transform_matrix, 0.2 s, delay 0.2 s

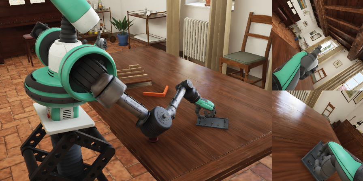R 625 -203 11, 5 -3 -100, 86 -51 6, 2, tips 18 35 107, 18 59 107, 7 43 74, -10 40 66, -21 39 60. L 501 616 280, 95 -17 26, -15 -98 -9, 0, tips 68 -95 79, 21 -36 79, 5 -30 68, -11 -28 65, -27 -35 71. Base. Camera -230 -1033 706, 44 79 -41, 86 -50 -4
right matrix: 0.511 0.858 0.050 0.625 0.860 -0.510 -0.035 -0.203 -0.004 0.060 -0.998 0.011; gripper: 0.002; thumb: 0.018 0.035 0.107; index: 0.018 0.059 0.107; middle: 0.007 0.043 0.074; ring: -0.010 0.040 0.066; little: -0.021 0.039 0.060
left matrix: -0.272 -0.148 0.951 0.501 -0.050 -0.985 -0.168 0.616 0.961 -0.093 0.261 0.280; gripper: 0.000; thumb: 0.068 -0.095 0.079; index: 0.021 -0.036 0.079; middle: 0.005 -0.030 0.068; ring: -0.011 -0.028 0.065; little: -0.027 -0.035 0.071
base: 0.000 0.000 0.000

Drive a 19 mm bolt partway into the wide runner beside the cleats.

right matrix: 0.511 0.858 0.050 0.625 0.860 -0.510 -0.034 -0.203 -0.004 0.060 -0.998 0.011; thumb: 0.018 0.034 0.107; index: 0.018 0.059 0.108
left matrix: -0.268 -0.149 0.952 0.501 -0.051 -0.984 -0.168 0.616 0.962 -0.094 0.256 0.277; thumb: 0.064 -0.095 0.080; index: 0.022 -0.037 0.073; middle: 0.005 -0.032 0.062; ring: -0.012 -0.030 0.060; little: -0.027 -0.036 0.068
